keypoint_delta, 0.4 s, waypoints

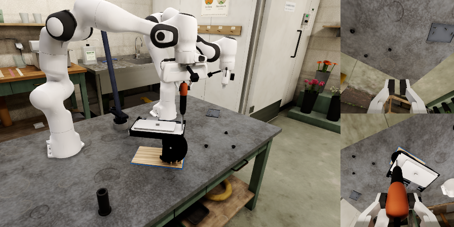R 62 250 838, 1 100 0, -94 0 -35, 34. L 339 349 1216, 0 100 0, 25 0 97, 9. Camera 649, 1 41 91, 100 -2 0

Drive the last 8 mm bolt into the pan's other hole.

R499500498492500496510500503 L500500500501500505499500496
